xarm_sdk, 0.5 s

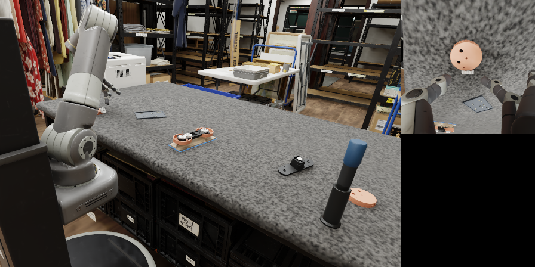R 415 400 56, 17 -24 -95, 91 41 6, 66, tips 0 -50 176, 30 125 156, 0 39 178, -30 125 157. Base. Camera -236 -680 427, 75 53 -40, 60 -80 7
arm.set_servo_cartesian([414.7, 399.7, 56.0, 176.5, 17.1, 113.4])
arm.set_gripper_position(371)
arm.move_thumb(0.0, -50.4, 176.0)
arm.move_index(30.3, 125.2, 156.4)
arm.move_middle(0.0, 39.4, 178.2)
arm.move_ring(-30.3, 125.1, 156.6)
base.move(0.0, 0.0, 0.0)

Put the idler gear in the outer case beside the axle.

arm.set_servo_cartesian([413.9, 400.6, 54.5, 177.2, 26.0, 112.7])
arm.set_gripper_position(190)
arm.move_thumb(0.0, -31.8, 174.1)
arm.move_index(30.3, 120.7, 160.4)
arm.move_middle(0.0, 18.8, 174.2)
arm.move_ring(-30.3, 121.6, 160.1)
